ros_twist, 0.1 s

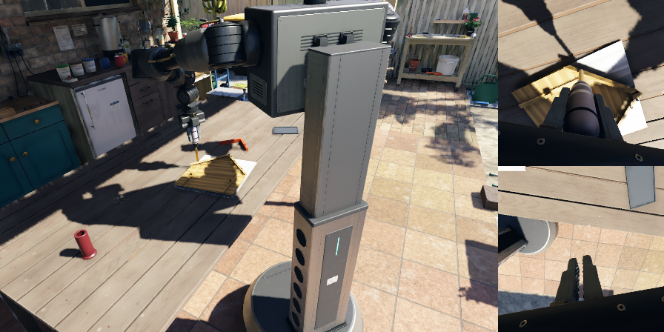R 470 -250 347, 0 0 -100, 87 -50 0, 7. L 544 285 161, 2 -1 -100, 17 -99 1, 32. Base. Camera -744 529 767, 80 -32 -51, -39 -92 -4

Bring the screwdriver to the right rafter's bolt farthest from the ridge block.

right_twist: {linear: {x: 0.000, y: 0.000, z: 0.000}, angular: {x: 0.00, y: 0.00, z: 0.00}}
right_gripper: {position: 0.009}
left_twist: {linear: {x: -0.003, y: 0.007, z: 0.000}, angular: {x: 0.00, y: 0.00, z: 0.00}}
left_gripper: {position: 0.000}
cmd_vel: {linear: {x: 0.000, y: 0.000}, angular: {z: 0.00}}
